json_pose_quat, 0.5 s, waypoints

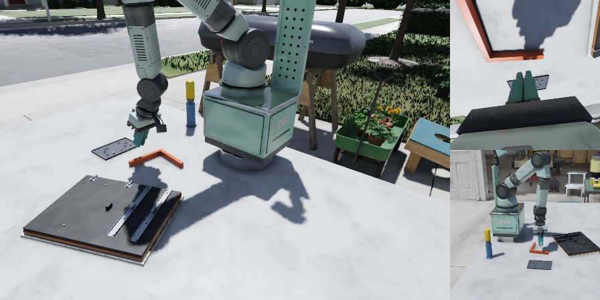R 271 -260 76, 6 -38 -92, 100 6 4, 6. Camera 778 489 527, -70 -53 -48, -61 79 3
{"arm": {"position": [0.271, -0.260, 0.076], "rotation": [0.154, 0.674, 0.713, -0.119], "gripper": 0.006}}

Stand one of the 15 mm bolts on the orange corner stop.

{"arm": {"position": [0.272, -0.234, 0.049], "rotation": [0.207, 0.709, 0.633, -0.234], "gripper": 0.004}}
